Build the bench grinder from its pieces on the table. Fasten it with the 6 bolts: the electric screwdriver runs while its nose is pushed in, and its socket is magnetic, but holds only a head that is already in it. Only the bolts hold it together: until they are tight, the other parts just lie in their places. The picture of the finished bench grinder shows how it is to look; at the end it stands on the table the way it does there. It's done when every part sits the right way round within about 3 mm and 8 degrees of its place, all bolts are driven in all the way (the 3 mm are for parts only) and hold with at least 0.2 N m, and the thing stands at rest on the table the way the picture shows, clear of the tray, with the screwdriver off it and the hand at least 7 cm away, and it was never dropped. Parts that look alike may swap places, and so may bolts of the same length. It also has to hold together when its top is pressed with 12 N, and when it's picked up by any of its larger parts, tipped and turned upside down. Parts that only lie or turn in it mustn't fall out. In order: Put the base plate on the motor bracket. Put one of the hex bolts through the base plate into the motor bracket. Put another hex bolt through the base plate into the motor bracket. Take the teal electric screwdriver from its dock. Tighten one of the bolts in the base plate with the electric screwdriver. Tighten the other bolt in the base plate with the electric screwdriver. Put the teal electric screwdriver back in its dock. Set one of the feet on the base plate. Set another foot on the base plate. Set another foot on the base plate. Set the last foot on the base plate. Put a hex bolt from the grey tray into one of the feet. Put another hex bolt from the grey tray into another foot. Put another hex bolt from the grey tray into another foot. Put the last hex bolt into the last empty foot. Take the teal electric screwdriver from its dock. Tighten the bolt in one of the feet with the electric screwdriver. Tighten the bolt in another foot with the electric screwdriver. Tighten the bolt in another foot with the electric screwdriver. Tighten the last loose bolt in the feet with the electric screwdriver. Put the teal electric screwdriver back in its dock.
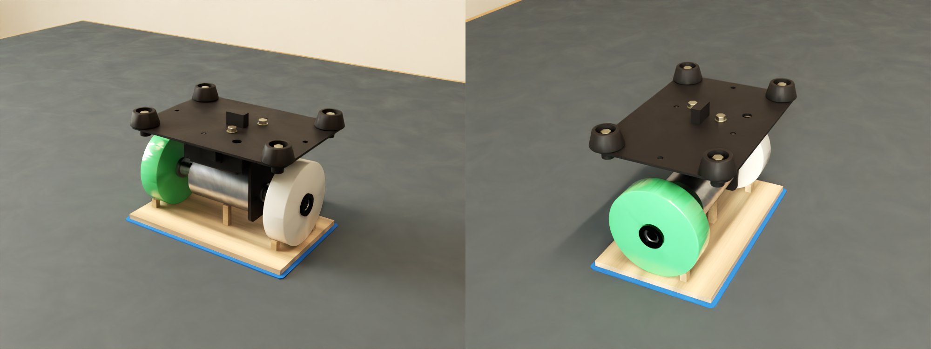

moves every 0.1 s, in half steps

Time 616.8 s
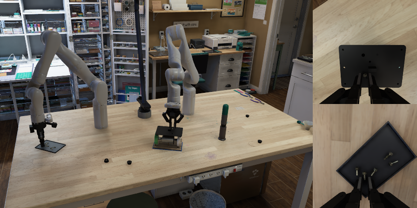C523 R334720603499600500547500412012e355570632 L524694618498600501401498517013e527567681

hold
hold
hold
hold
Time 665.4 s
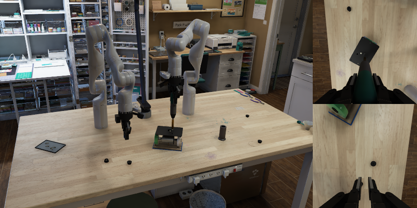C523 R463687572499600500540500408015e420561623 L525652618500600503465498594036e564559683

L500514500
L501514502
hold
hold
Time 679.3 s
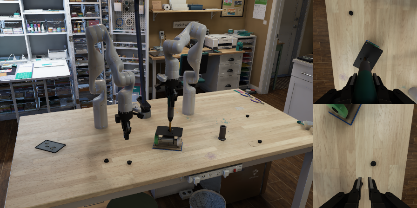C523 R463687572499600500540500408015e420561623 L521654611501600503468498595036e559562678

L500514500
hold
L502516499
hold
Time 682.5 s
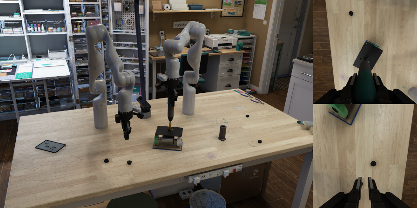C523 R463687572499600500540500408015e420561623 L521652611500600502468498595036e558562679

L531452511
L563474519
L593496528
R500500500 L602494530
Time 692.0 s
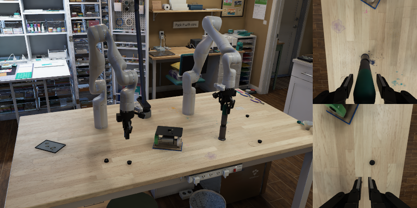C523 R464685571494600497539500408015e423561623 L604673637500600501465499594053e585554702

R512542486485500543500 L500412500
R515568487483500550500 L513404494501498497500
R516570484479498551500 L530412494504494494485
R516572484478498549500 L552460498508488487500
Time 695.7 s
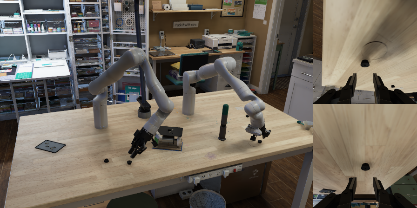C523 R470711564442579478538502408038e470590617 L659710625536578550422497562038e599606646

R492526494
R490536495
R492536494
R496534499
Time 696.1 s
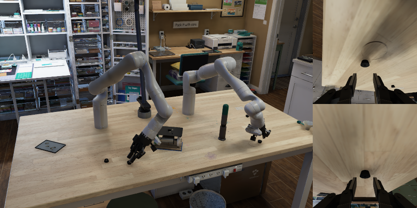C523 R468718563442579478538502408038e472594615 L659710625536578550422497562038e599606646

R499524498
hold
hold
hold
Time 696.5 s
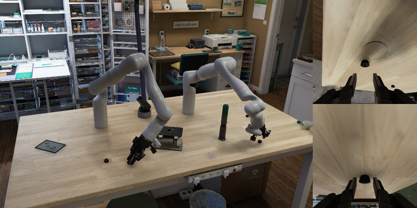C523 R468720563442579478538502408038e473596614 L659710625536578550422497562038e599606646

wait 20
R500500500500500500462
hold
hold
hold
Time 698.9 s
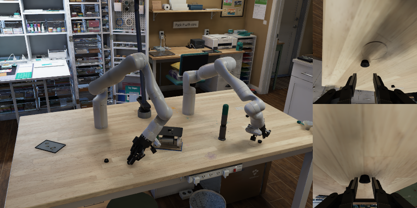C523 R468720563442579478538502408026e473595614 L659710625536578550422497562038e599606646

hold
hold
hold
R498498501503500491500
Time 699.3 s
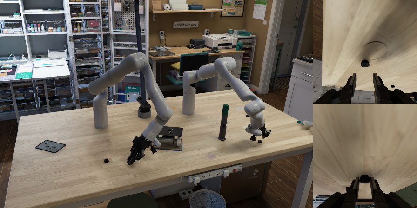C523 R468720563443579478538502408025e473595614 L659710625536578550422497562038e599606646

R498494501506500481500
R496492499513500468500
R495490497517500456500
R492492496519500450500
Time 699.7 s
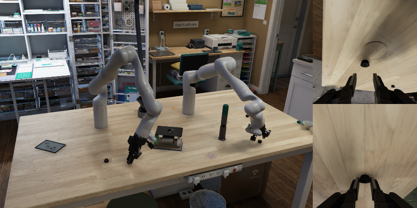C523 R467719563463592486539501408025e458586610 L659710625536578550422497562038e599606646

R497494499521500447500
R497496499521500447500
R497496497522500446500 L500500500
R495498497522500446500
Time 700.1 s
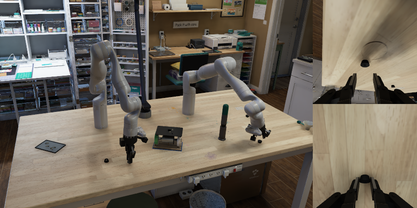C523 R467718563499600500540501408025e430579601 L659710625536578550422497562038e599606646

R495500497521502447500
R495502497521502447500
R495502497522500446500
R497504497521500449500
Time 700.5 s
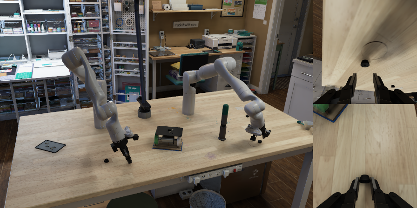C523 R467718563534593514540499408025e397586591 L659710625536578550422497562038e599606646

R497506497518500452500
R497508499515500462500
R497508499512502473500
R500506500508502485500
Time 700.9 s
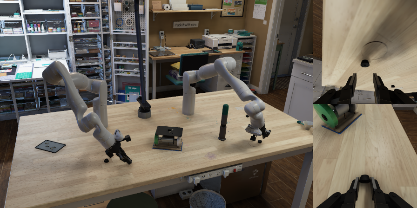C523 R466718563555580522539499408025e372604585 L659710625536578550422497562038e599606646

hold
hold
hold
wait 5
R501504502500498500514
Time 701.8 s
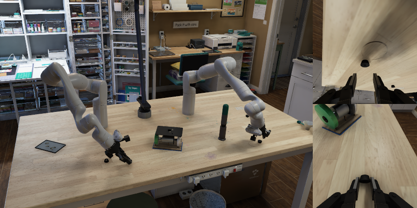C523 R466718563556580522539498408025e370605585 L659710625536578550422497562038e599606646

R501504502500498500510
R501504502500500500500
hold
hold
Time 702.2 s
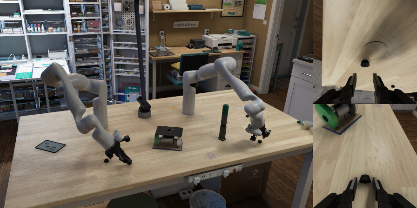C523 R466719563556580522539498408035e370606585 L659710625536578550422497562038e599606646

hold
R500500500499500504500
R502500499495500512500
R504498501491500524500
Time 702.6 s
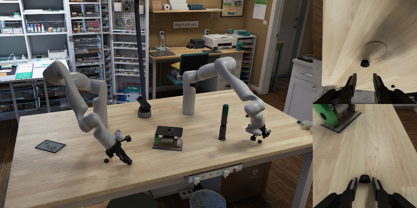C523 R466719563551583521539499408035e373603585 L659710625536578550422497562038e599606646

R503498501486500536500
R504498501481500546500
R503498501481500550500
R504498501479498551500
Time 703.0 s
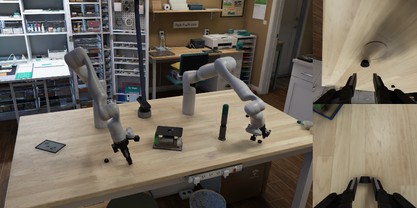C523 R467719563523597510539500408035e400586590 L659710625536579550422497562038e599606646

R502498499479500551500
R508498504481500550500
R507498502479500551500
R509500503478498549500
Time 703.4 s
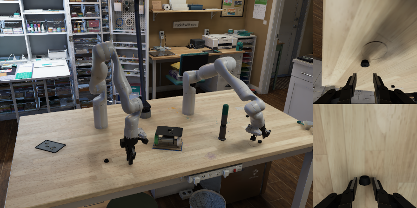C523 R468719563489599496539501408035e432580601 L659710625536579550422497562038e599606646

R511502503479498547500
R509504503483500544500
R508506504486500534500
R505506503491500524500
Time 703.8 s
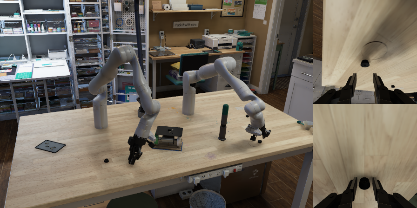C523 R470720564465593487539501408035e456585609 L659710625536579550422497562038e599606646

hold
R500500500497500505500
hold
hold
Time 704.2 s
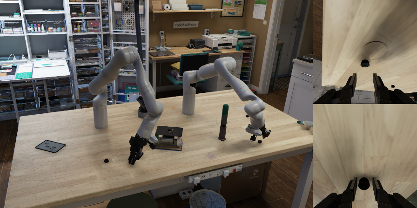C523 R470720564460590484539501408035e461587611 L659710625536578550422497562038e599606646

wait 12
R501500502
hold
hold
hold
hold
hold
hold
hold
hold
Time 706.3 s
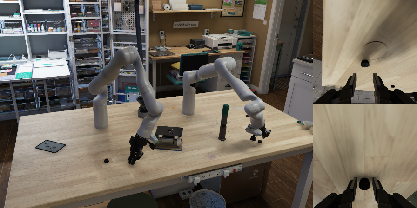C523 R470720564460590484539501408035e461587611 L659710625536578550422497562038e599606646

hold
hold
R498500501500500500465
hold
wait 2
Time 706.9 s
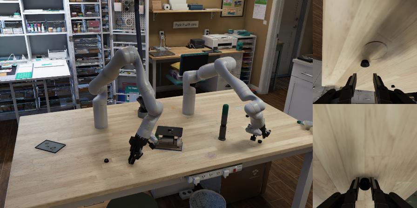C523 R470720564460590485539501408025e461586611 L659710625536578550422497562038e599606646

hold
hold
R502498499503500495500
R500496500506500485500
R497494499512500473500
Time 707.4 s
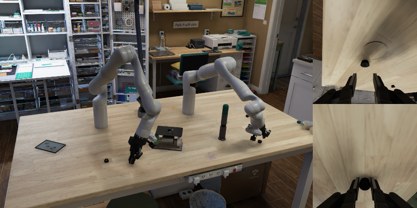C523 R470720564466593487539501408025e458585610 L659710625536578550422497562038e599606646

R496494499517500461500
R495492497518502452500
R496494499519502450500
R495496497521500449500
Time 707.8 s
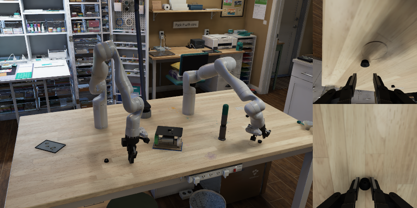C523 R469719564497600499539501408025e434579602 L659710625536578550422497562038e599606646

R495498497521500449500
R494498496521500449500
R495500497521500447500
R493500498520502445500
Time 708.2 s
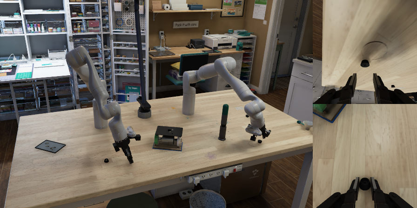C523 R468718564532594513540499408025e401585591 L659710625536578550422497562038e599606646

R493502498522502444500
R495502497521500447500
R495504497520500451500
R497504497517500456500
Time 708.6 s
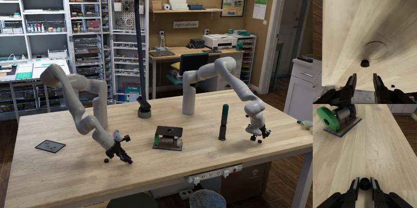C523 R467718564561575524539498408025e369607585 L659710625536578550422497562038e599606646

R497506497514500466500
R497504499508500479500
R498504501503500491500
hold
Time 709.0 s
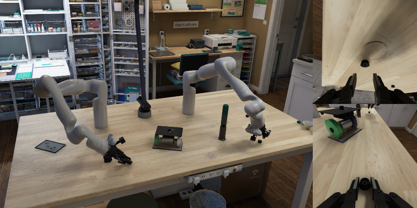C523 R467719563571565528539497408025e357622584 L659710625536578550422497562038e599606646

hold
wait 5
R501502502500500500515
hold
hold
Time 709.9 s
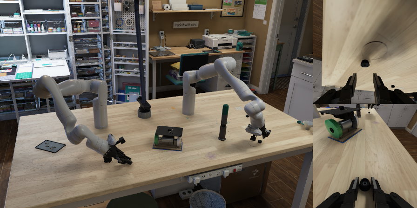C523 R467719563571565528538497408038e357623584 L659710625536578550422497562038e599606646

hold
R500498500499500504500
R499496498495500512500
R499494498492500521500
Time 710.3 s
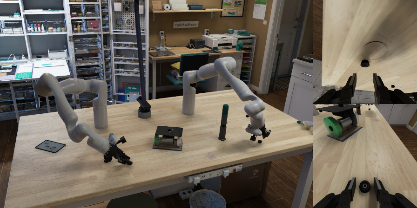C523 R467719563567569527539498408041e359619584 L659710625536578550422497562038e599606646

R498494501488500533500
R498490501484500541500
R501488502481500546500
R501488502481500550500
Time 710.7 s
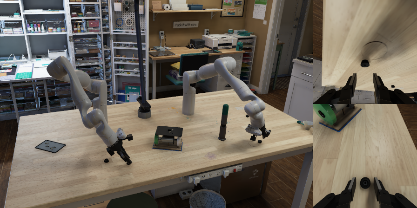C523 R466717564544588518539499408041e379598587 L659710625536579550422497562038e599606646

R505488503481500550500
R504488501481500550500
R502492499482500548500
R504492501482498542500
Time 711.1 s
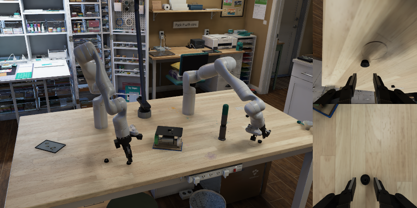C523 R467716564513599506539501408041e410580596 L659710625536579550422497562038e599606646

R502494499485498532500
R503496501490500522500
R500498500
R502500499497500505500
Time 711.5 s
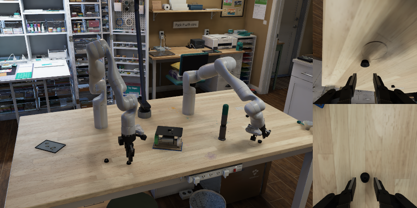C523 R467715563500600500539500408041e425577601 L659710625536578550422497562038e599606646

hold
hold
hold
hold
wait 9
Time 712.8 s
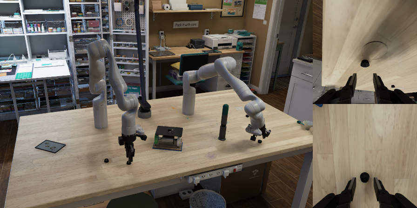C523 R467715564499600500539500408041e426577601 L659710625536578550422497562038e599606646

R497510499
R493522498
R492528501
R496524499
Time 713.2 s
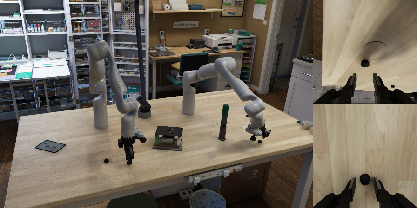C523 R466719563499600500539500408041e426579600 L659710625536578550422497562038e599606646

R500516500
R500508500
hold
hold
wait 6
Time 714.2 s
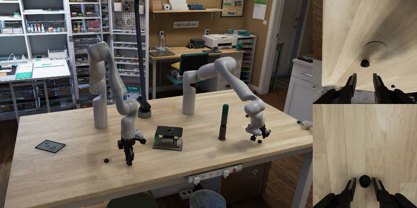C523 R466721563499600500539500408041e427580599 L659710625536578550422497562038e599606646

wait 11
R500500500500500500460
hold
hold
hold
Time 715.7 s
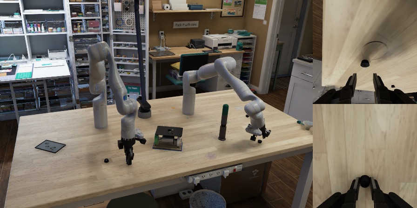C523 R466721563499600500539500408024e427580599 L659710625536578550422497562038e599606646

hold
hold
R501498502
R505484509500498500500
R514464518500494500500
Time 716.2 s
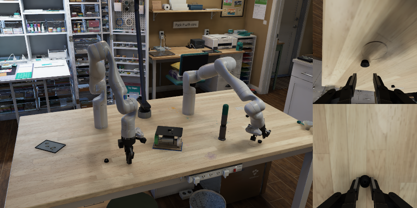C523 R467719565499600500540500408024e426579599 L659710625536578550422497562038e599606646

R529444531500490500500
R542432545500484500500
R557430557500478500500
R565438565501474502500
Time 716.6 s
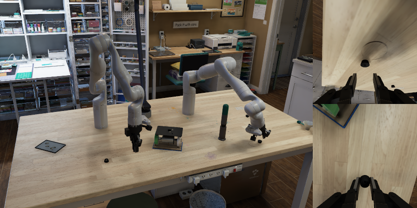C523 R477705575499600499551500414024e427571609 L659710625536578550422497562038e599606646

R568446573503470501500
R568446573502468499500
R566448573502468499500
R568450573500470500500
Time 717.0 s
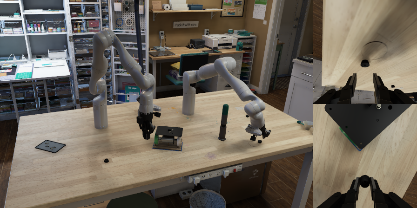C523 R491694590500600500569500428024e431566617 L659710625536578550422497562038e599606646

R565464571500472500500
R562484566501476502500
R548506550501484502500
R536516532500492500500
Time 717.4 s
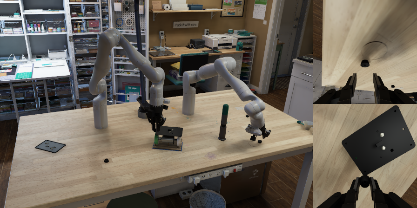C523 R503691603499600499579500439024e438566621 L659710625536578550422497562038e599606646

R515516514
hold
R500500500
R500500500
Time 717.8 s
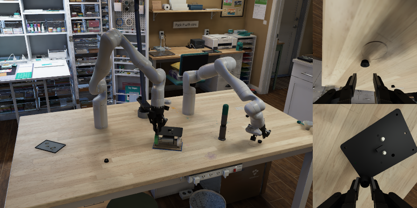C523 R505693604499600499579500439024e440567621 L659710625536578550422497562038e599606646

R500500500500498500500
hold
hold
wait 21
R500508500
